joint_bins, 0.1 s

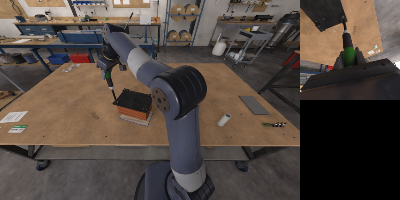R joints -35 31 46 17 78 -34, 501 393 403, 16 47 -87, -94 34 1, 35. Torso joints 430. Base. Head 0 45. Camera 22 155 697, 70 0 -71, 0 -100 0

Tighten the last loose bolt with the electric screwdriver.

128 127 129 128 128 128 1 128 128 128 128 128 128
